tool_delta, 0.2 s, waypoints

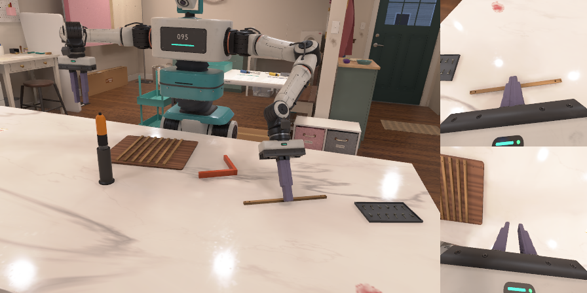R -536 326 1280, 0 100 0, -99 0 14, 25. L 213 476 828, 12 81 -57, -98 0 -21, 0. Base. Camera 495, 1 37 93, 100 -4 0

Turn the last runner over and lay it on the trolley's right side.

R500500500500500500500 L486500491500493500500
